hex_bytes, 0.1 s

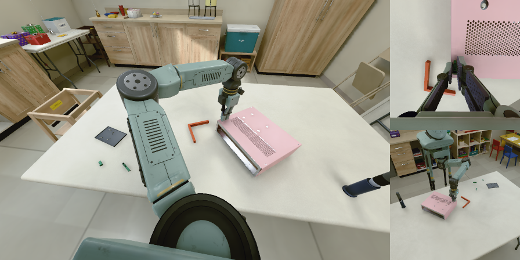R 153 465 502, 0 100 0, 49 0 -87, 9. Base. Camera 582, 0 75 66, 100 0 0

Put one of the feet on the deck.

800800800800800800CDB800800800
